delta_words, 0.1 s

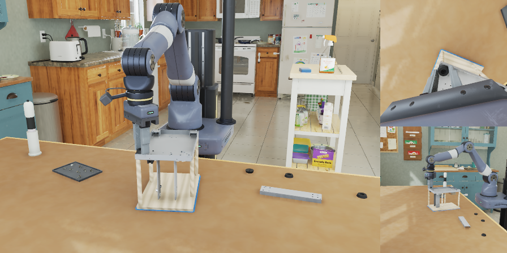R -128 312 874, 0 100 0, -55 -1 83, 28. Base. Camera 484, 0 28 96, 100 0 0

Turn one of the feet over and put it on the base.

R down 1 ccw 1 open 14
